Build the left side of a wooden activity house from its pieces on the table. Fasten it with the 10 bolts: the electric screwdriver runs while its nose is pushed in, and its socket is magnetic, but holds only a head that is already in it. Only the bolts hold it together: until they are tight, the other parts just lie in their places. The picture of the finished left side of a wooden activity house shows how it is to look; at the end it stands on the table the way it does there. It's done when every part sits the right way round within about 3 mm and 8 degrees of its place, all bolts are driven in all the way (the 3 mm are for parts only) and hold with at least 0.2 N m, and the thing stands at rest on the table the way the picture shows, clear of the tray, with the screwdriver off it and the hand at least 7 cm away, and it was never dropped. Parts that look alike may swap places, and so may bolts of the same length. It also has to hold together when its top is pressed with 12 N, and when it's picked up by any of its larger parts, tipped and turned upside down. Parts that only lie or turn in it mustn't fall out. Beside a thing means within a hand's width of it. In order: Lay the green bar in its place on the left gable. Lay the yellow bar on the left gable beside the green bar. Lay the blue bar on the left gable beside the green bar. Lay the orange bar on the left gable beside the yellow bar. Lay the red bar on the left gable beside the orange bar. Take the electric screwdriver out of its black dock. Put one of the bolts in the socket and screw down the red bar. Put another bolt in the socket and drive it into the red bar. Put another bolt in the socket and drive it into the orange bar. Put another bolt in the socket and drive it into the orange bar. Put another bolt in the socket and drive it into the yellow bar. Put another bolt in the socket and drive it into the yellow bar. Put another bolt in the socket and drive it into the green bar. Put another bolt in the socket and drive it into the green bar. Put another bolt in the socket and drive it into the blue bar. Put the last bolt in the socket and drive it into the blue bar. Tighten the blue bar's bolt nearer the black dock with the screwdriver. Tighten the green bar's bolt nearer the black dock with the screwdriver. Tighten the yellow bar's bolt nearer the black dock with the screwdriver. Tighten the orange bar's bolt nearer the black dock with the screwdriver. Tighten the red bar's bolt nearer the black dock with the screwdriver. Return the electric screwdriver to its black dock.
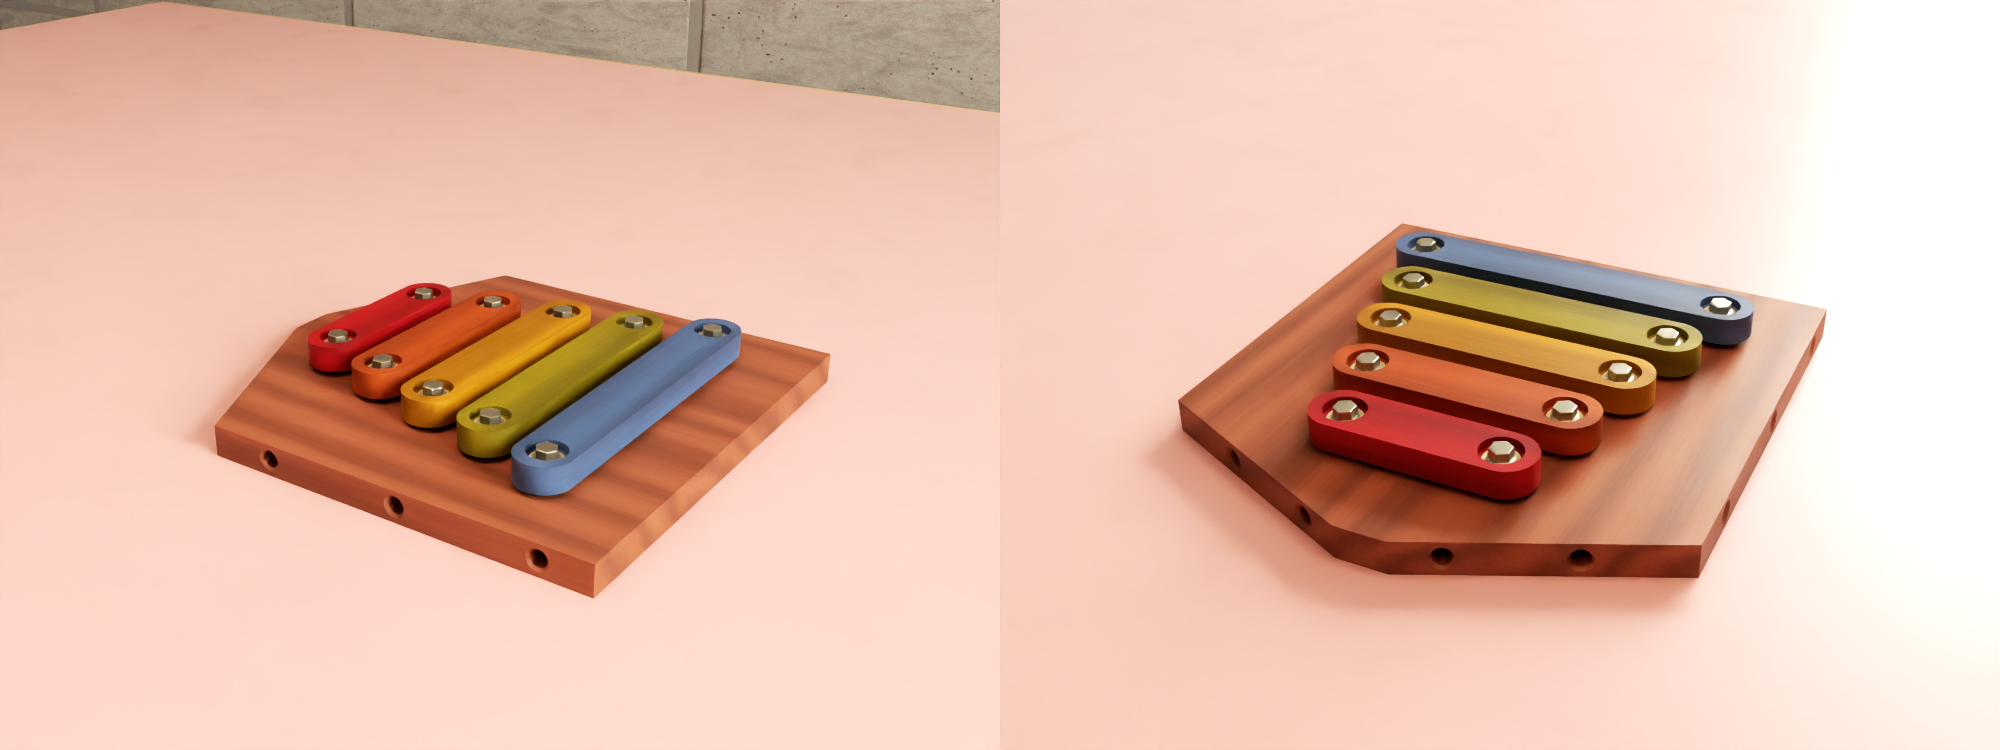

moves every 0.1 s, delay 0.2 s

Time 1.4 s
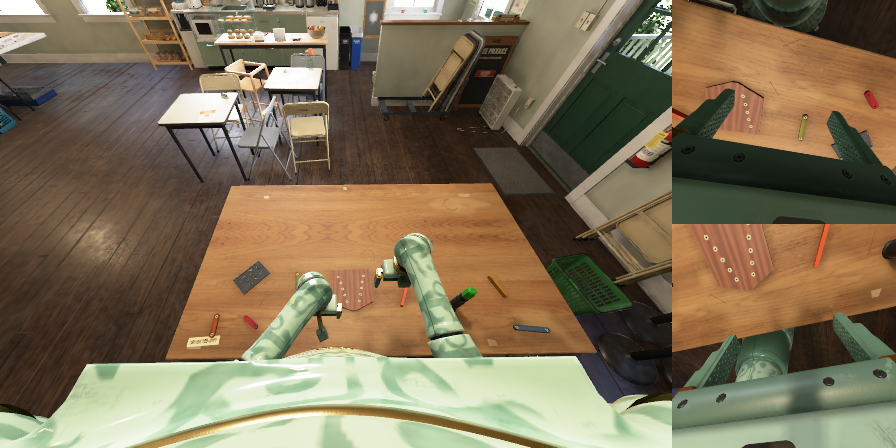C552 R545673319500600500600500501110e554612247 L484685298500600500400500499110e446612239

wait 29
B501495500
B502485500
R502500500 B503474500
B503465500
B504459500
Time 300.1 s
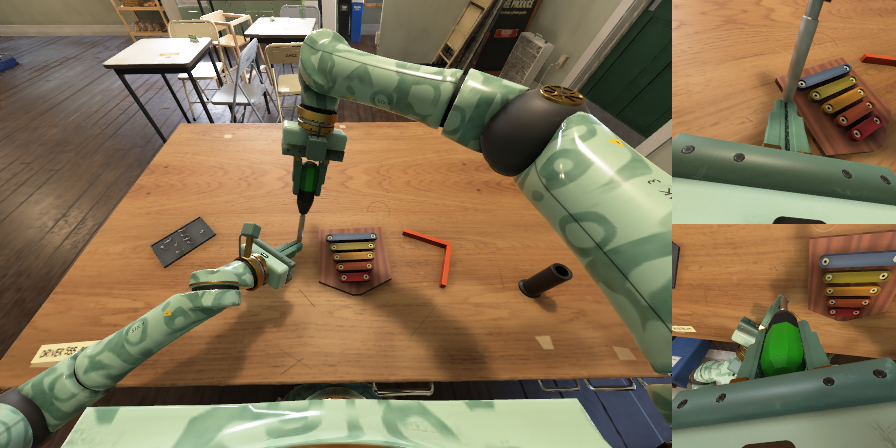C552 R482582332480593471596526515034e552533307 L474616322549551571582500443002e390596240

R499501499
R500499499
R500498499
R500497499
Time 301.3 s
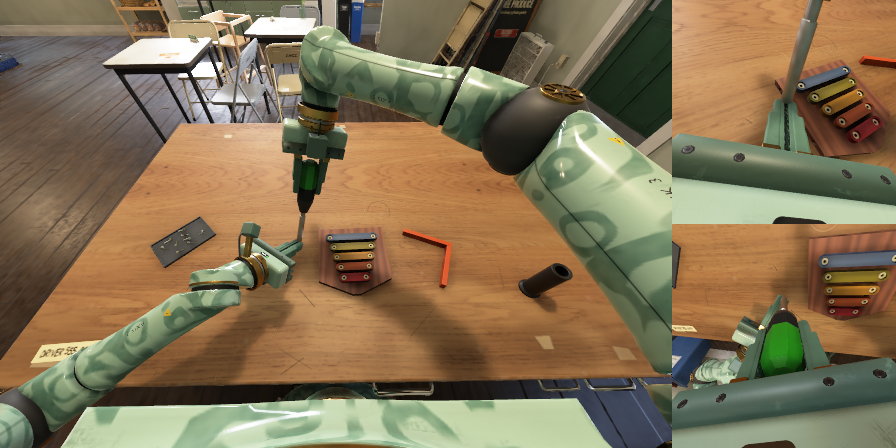C552 R482581333480593470596526515034e552533307 L474616322549550571583500444002e390596240

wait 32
L500499500500500500514
L500499500500500500510
hold
hold
hold
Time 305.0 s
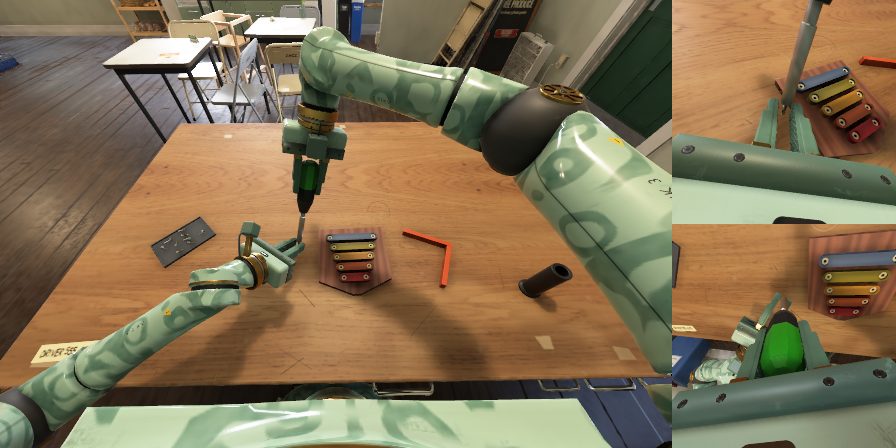C552 R482581333480593470596526515034e552533307 L475615323549550571583499444012e390596240

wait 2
R501496500
R501493501
R503488502 L499498496
R505483502 L496497493
R511483498502500499500 L490494487
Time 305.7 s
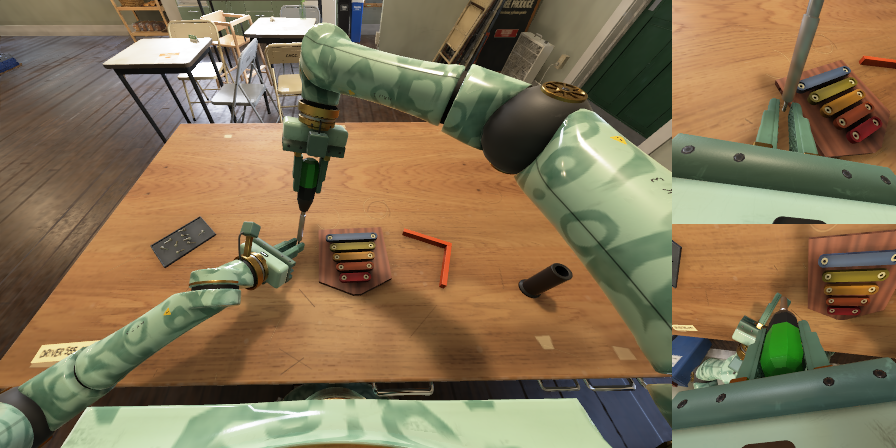C552 R482580333480593470596526515034e552532307 L474615322549550571583499444012e390596240

R517488491504500497500 L484492482499499499497e484491485
R525495482506500496500 L476492484494496497500
R531501474508500495500 L469495490487492495500
R535504470509500494500 L460499498480487492500
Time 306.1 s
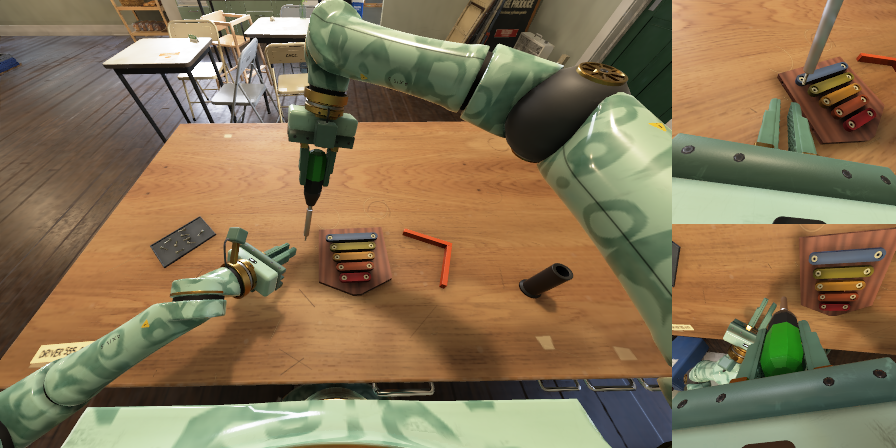C552 R487574331482595474596522516034e557528307 L469613317549551571583498444009e385593236

R537506468509500493500 L453503504475483490500e476469504
R538506467509500493500 L449504509472479490500
R537506468509500493500 L448504510472477491500
R533506471508500494500 L447504509473475492500
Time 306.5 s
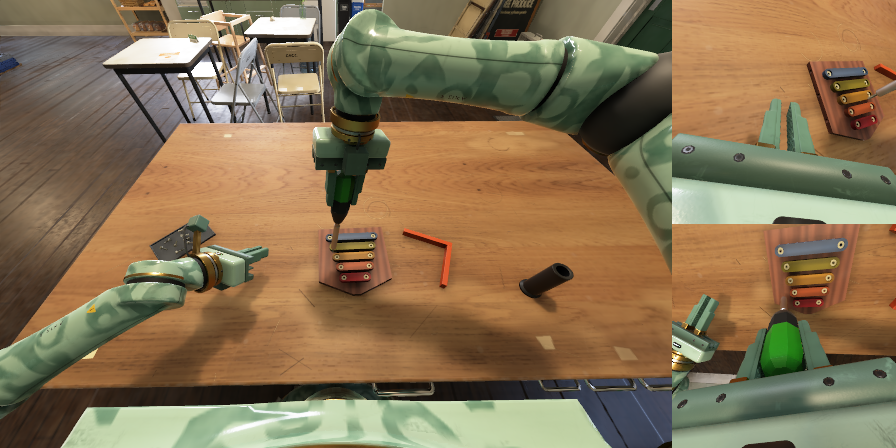C552 R501577319490599488598512518034e574525305 L452613317543565563590474466009e375582235

R527505476506500494500 L447504509473474493500
R518505483504500496500 L447504509474473494500
R510505491502500498500 L447504509476472496500
R505506495 L448504508477471498500
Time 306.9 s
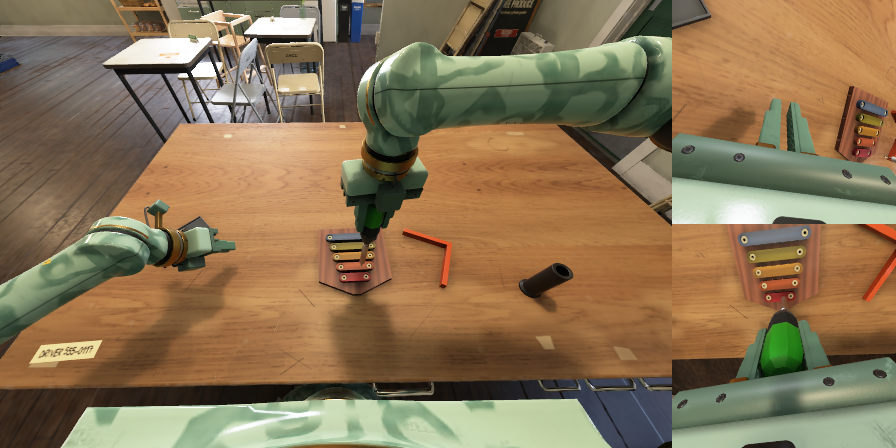C552 R514580308499600499598502518034e586521301 L431615321531583546590459513009e367570239

R502505498 L448504508478470499500
R500504499 L448503508479469501500
L448502507480469503500
R500500499 L448502507481469505500
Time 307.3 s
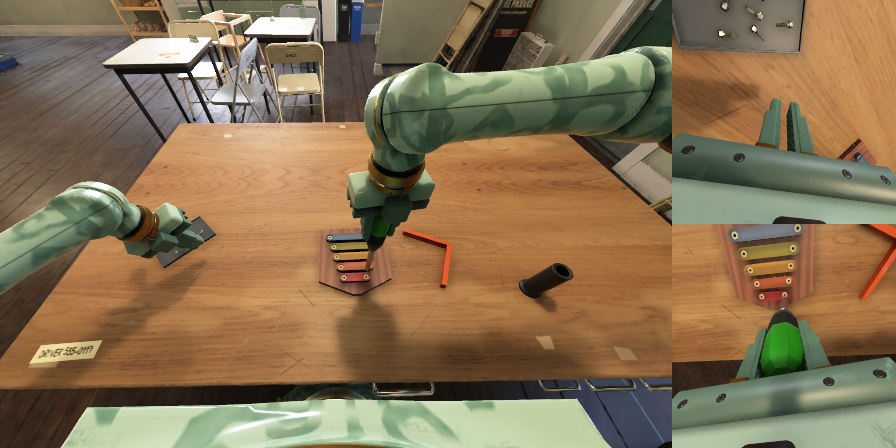C552 R516582307499600500598501518034e588522300 L409617324519594528573467560009e365563244

L449503507483469506500
L456504506486473506500
L466505504489480506500
L480506502494488504500
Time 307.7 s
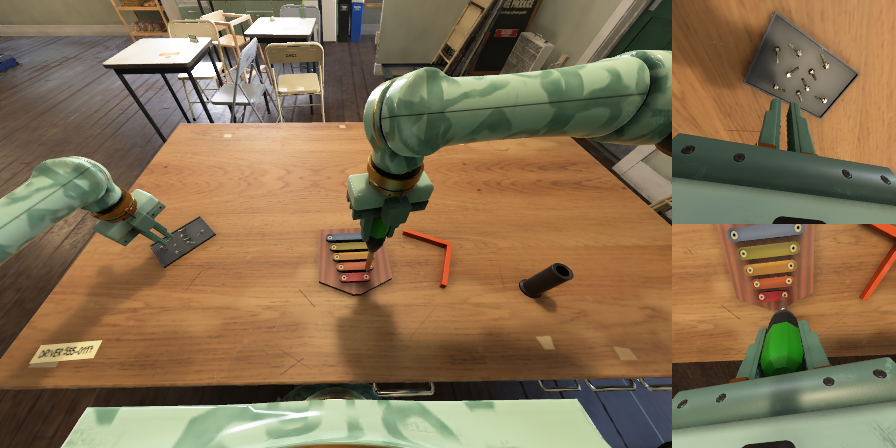C552 R516583307499600500598501518034e588522300 L387618327505600508539491592009e367562252

L491506501498494503500
L497506500
L500504500500500501500
hold
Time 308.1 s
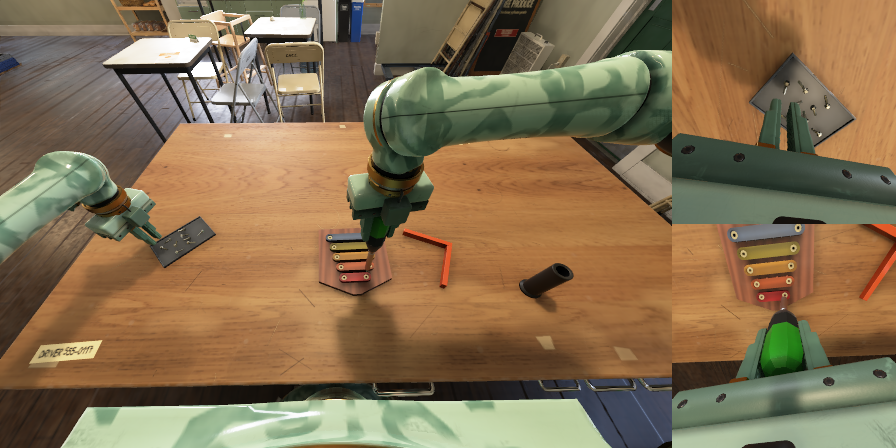C552 R516583307499600500598501518034e588522300 L380620328500600500524500597009e369563257

hold
hold
hold
L500500500
hold
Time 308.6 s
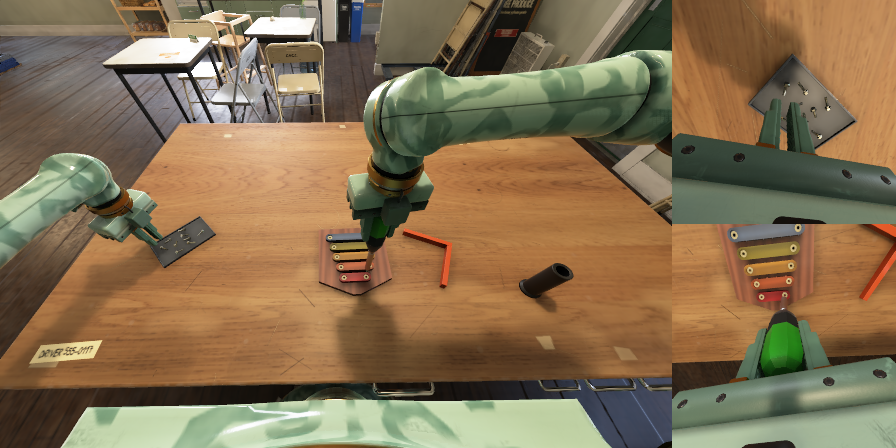C552 R516583307499600500598501518034e588522300 L380621329500600500524500597009e370563257

hold
hold
hold
hold
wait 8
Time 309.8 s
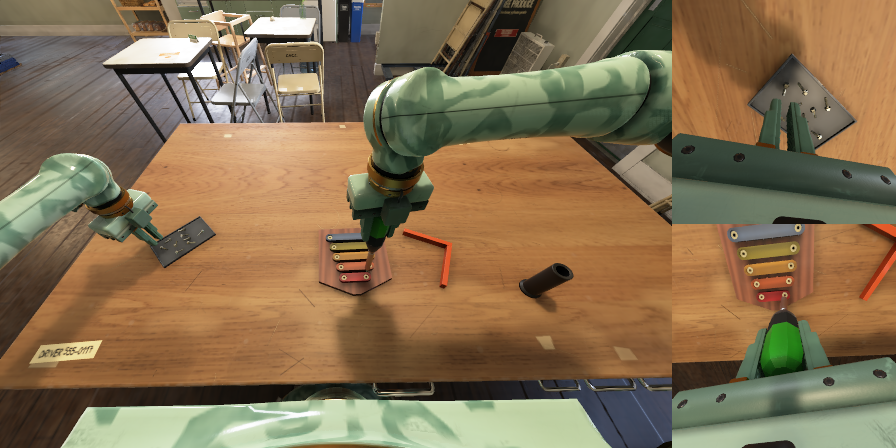C552 R516583307499600500598501518034e588522300 L380621329500600500524500597009e370563257

hold
hold
hold
hold
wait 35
